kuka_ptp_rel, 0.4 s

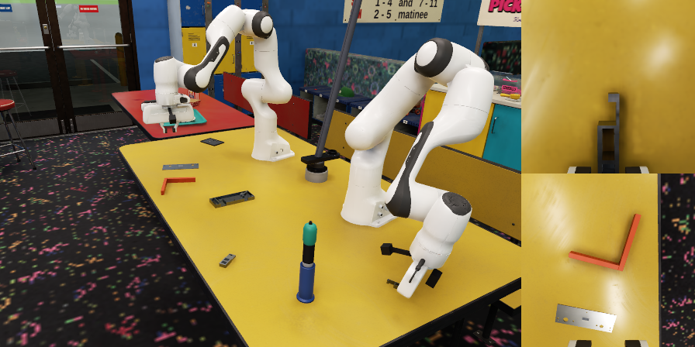R joints 35 4 -23 128 3 48 -72, 580 -239 240, 0 1 -100, 99 -12 0, 24. L joints -116 33 40 141 -28 27 -118, 236 750 21, 10 -22 -97, -91 -41 0, 24. Camera 1015 1326 711, -45 -81 -39, -88 48 1

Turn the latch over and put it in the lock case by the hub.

L: PTP_REL {A1 0.36, A2 0.33, A3 -0.46, A4 -0.08, A5 -0.34, A6 -0.29, A7 0.20}
